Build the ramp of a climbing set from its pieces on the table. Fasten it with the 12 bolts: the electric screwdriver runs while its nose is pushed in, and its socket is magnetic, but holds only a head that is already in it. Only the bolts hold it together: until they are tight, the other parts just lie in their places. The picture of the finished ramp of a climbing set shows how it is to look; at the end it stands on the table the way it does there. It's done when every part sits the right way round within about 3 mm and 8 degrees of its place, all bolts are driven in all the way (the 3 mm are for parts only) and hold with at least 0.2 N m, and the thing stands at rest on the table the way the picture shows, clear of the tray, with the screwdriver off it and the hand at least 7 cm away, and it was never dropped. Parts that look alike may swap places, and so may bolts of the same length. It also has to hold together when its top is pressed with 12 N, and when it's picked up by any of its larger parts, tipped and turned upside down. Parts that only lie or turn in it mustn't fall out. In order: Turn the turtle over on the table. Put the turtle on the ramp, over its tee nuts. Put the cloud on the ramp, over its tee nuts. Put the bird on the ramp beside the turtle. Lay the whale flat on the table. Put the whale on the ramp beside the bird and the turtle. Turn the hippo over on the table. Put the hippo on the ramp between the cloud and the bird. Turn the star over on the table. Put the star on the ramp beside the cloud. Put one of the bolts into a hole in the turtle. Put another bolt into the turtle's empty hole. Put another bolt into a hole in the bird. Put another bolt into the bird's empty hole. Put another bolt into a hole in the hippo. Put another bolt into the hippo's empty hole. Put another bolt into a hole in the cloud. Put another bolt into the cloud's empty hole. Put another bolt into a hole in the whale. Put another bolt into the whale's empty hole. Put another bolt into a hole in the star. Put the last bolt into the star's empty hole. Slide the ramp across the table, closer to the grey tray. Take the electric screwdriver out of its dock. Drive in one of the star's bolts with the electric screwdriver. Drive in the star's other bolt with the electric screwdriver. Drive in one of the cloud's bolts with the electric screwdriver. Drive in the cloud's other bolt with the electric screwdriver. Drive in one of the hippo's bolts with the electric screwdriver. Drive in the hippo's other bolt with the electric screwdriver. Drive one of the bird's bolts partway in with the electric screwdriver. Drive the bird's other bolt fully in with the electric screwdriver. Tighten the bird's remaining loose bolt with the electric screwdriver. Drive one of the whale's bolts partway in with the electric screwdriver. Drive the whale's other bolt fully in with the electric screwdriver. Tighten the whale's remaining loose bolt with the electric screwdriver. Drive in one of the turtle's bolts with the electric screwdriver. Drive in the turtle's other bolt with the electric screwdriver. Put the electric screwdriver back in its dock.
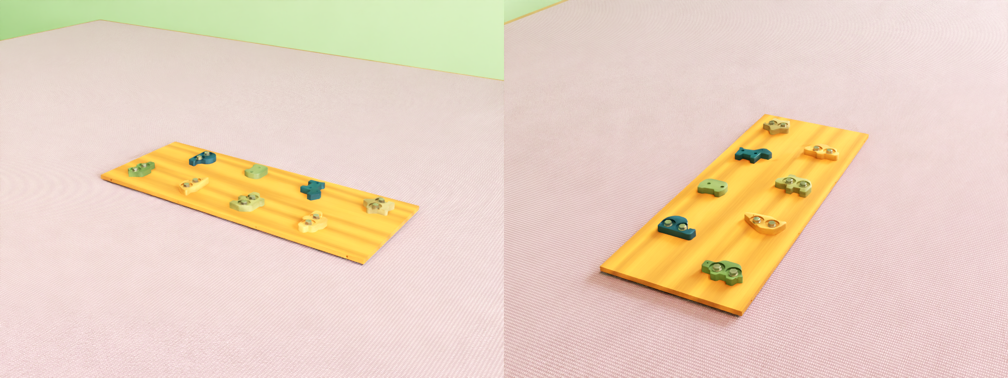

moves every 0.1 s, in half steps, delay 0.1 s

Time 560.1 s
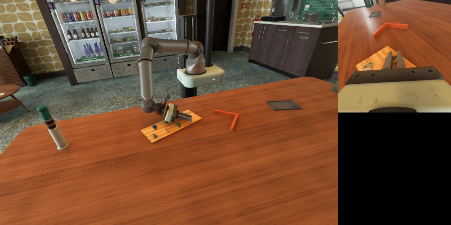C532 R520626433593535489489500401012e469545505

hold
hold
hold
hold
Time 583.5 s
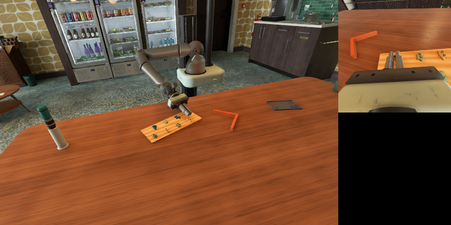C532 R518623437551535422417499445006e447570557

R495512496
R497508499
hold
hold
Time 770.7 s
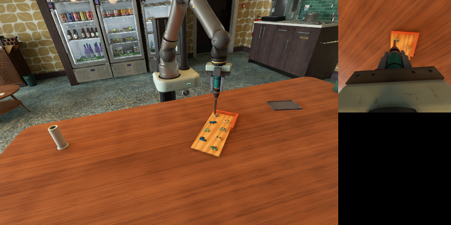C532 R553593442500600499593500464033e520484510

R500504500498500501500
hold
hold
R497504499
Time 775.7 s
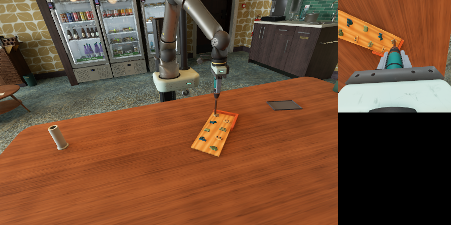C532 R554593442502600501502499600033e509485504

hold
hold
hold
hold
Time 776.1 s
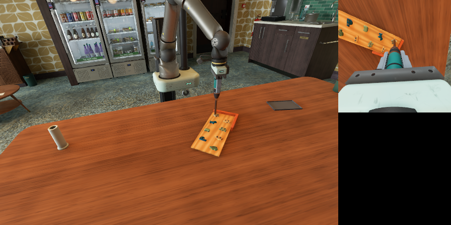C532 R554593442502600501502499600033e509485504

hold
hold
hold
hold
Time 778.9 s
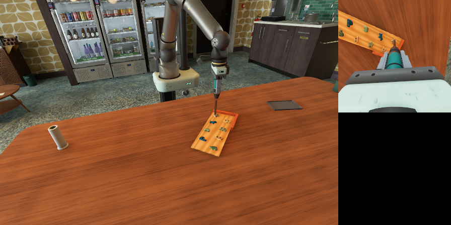C532 R554593442501600501503499600033e509485504

hold
hold
hold
hold
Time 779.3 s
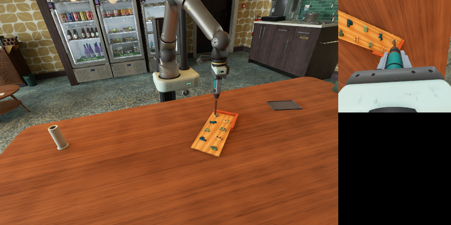C532 R554593442501600501503499600033e509485504

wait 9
R500504500
R500506500
R500508500500502500500
R500508500
R500508500
R500508500
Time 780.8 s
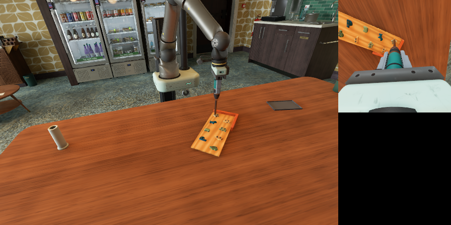C532 R554594442501600501504499600033e510485503

hold
R501508502
hold
hold
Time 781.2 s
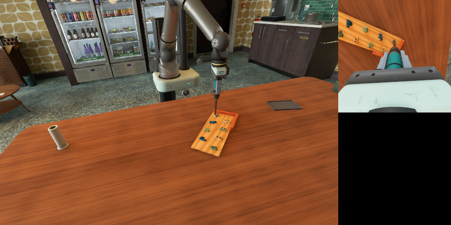C532 R554594442501600501504499600033e510485503

R500508500
hold
R500510500
hold
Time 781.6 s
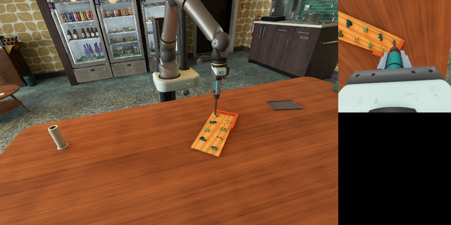C532 R554594442501600501504499600033e510485503

R500512500
R500514500
R500516500
R500518500
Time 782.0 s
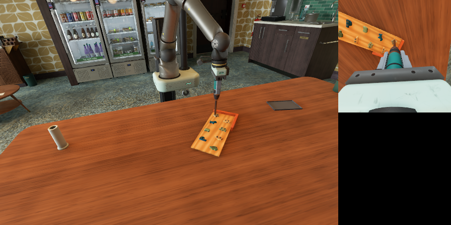C532 R554595442501600501504499600033e510486503

R501520502
R501522502
R500524500
R500526500
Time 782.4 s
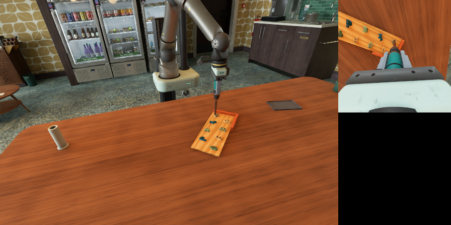C532 R554595442501600501504499600033e510486503

hold
R500526500499500498500
hold
hold
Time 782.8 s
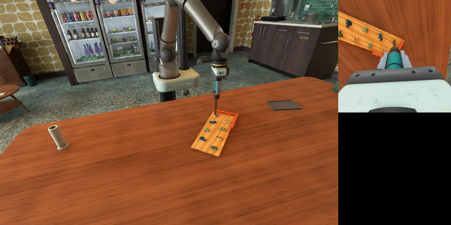C532 R554595442501600501504499600033e510486503

hold
hold
hold
hold
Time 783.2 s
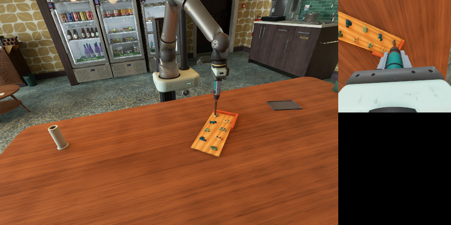C532 R554595442501600501503499600033e510486502

hold
hold
hold
hold
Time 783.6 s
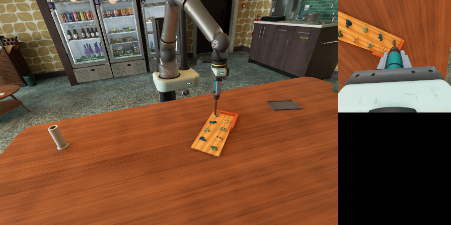C532 R554595442501600501503499600033e510486502

hold
hold
hold
R500522500
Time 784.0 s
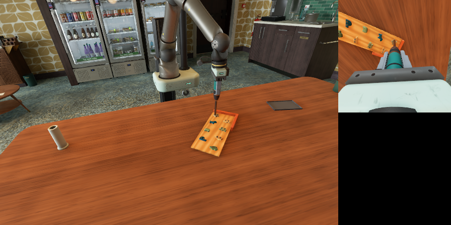C532 R554595442501600501503499600033e510486502

hold
hold
hold
hold
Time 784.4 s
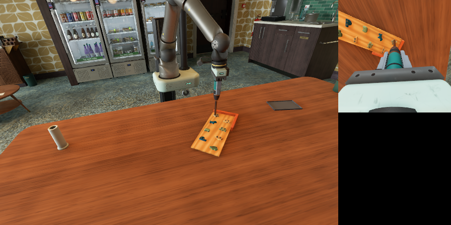C532 R554596442501600501502499600033e510486502

hold
hold
hold
hold
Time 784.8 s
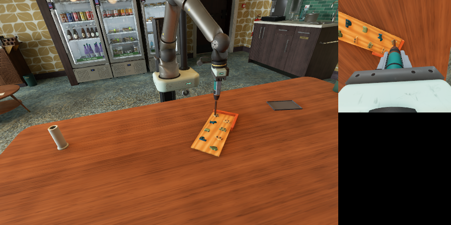C532 R554596442501600501503499600033e510486502

hold
hold
hold
hold
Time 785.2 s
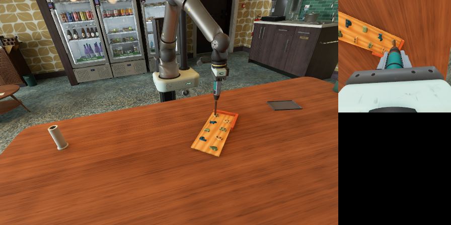C532 R554596442501600501503499600033e510486502

hold
hold
hold
hold
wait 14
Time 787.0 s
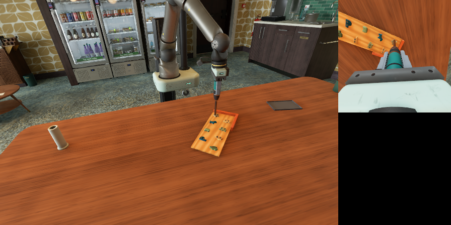C532 R554596442501600501503499600033e510486502

hold
hold
hold
hold
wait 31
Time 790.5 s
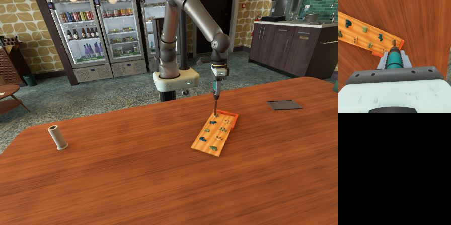C532 R554596442501600501503499600033e510486502

hold
hold
hold
hold
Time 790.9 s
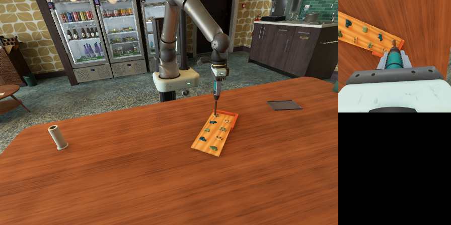C532 R554596442501600501503499600033e510486502

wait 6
R500520500
R500516500
R501510502
R501504502
R499498498502502499500
R495498491509502495500
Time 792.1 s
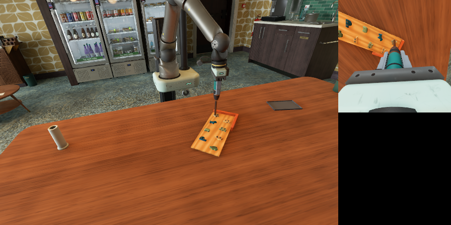C532 R554595442501600500503500600033e510486503

R491502484516500491500
R488504475522500487500
R485506470528500484500
R480508465528502481500
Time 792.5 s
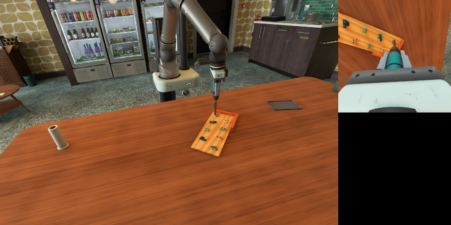C532 R552595439507599511503488599033e507489497

R478510466527502482500
R482512469525500483500
R486510471521500485500
R492496482511500491500
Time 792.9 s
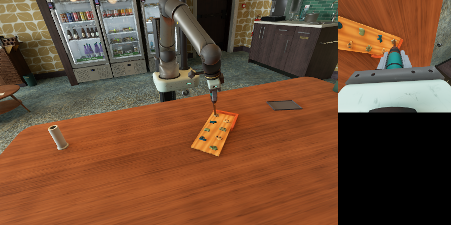C532 R547597431520592533501466594033e500499483

R497484490503506501500
R500480500498524513500
R504486507496542525500
R510488513493558532500
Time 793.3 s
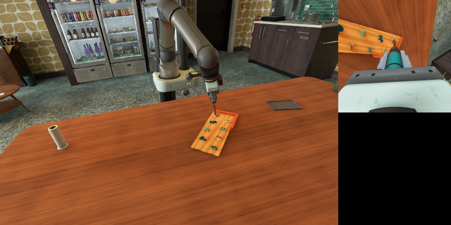C532 R546595429523591536509461592033e499501482

R511490515491570536500
R511490515487576533500
R514490515485576530500
R514490515483576526500
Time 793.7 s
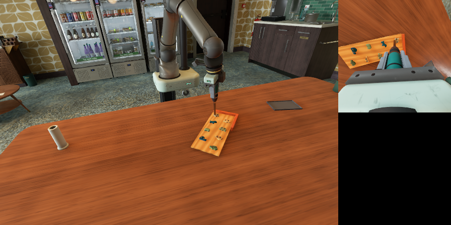C532 R549593432513597519561477576033e508492493

R510490513482574520500
R509490511483562515500
R505492509487544510500
R503496505493522504500
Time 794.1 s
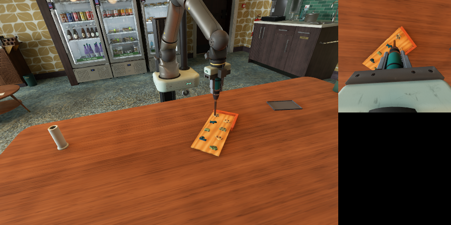C532 R551591435503600502594497535033e515486504

hold
R500500500
hold
hold
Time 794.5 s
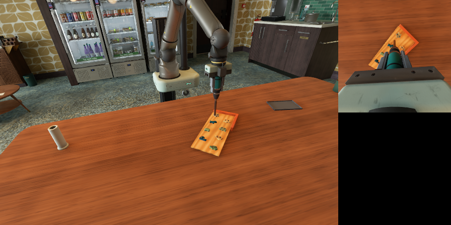C532 R551591435501600498597499526033e516485506

hold
hold
hold
hold
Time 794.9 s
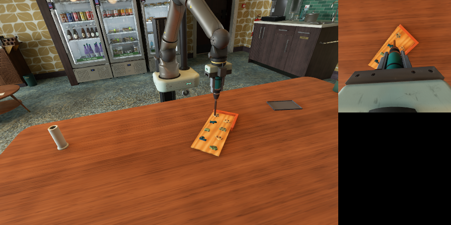C532 R551591435501600498597499526033e516486506

hold
hold
hold
hold
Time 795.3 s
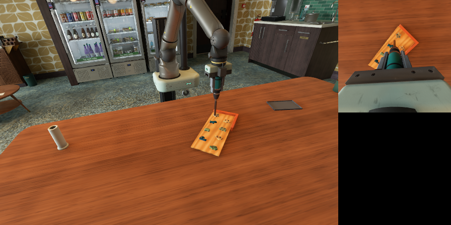C532 R551591435501600498597499526033e516486506

hold
hold
hold
hold
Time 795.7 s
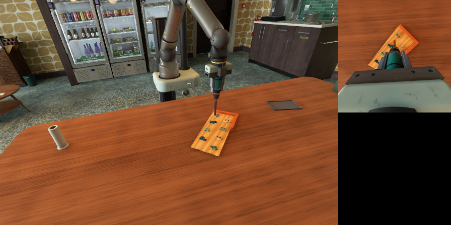C532 R551591435501600498597499526033e516486506

hold
hold
hold
hold
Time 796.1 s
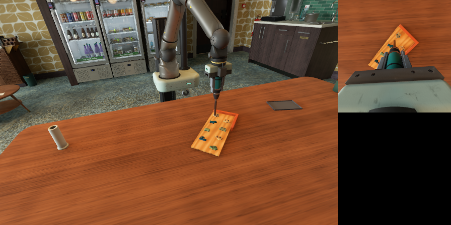C532 R551591435501600498597499526033e516486506

hold
hold
hold
hold
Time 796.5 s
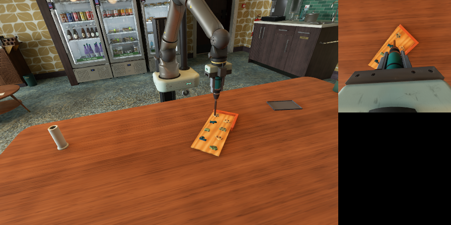C532 R551591435501600498597499526033e516486506

hold
R503498501
R509500508500504500500
R517502518500506500500
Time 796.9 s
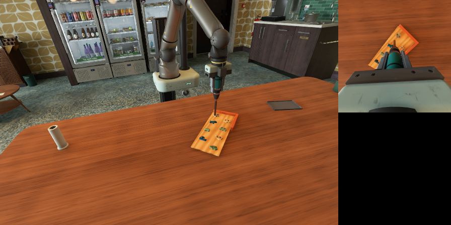C532 R551591435501600498597499526033e516486506

R521502525500508500500
R520502523500508500500
R512504514
R505506504
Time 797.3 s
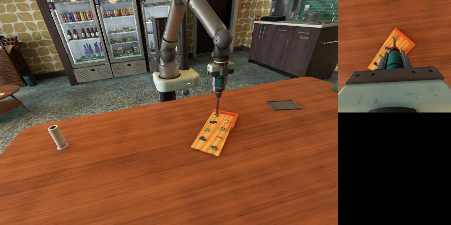C532 R556592440501600498598499521033e518485508

R501506502500496500500
R504504502500494500500
R504502502500492500500
R504502500500490500500
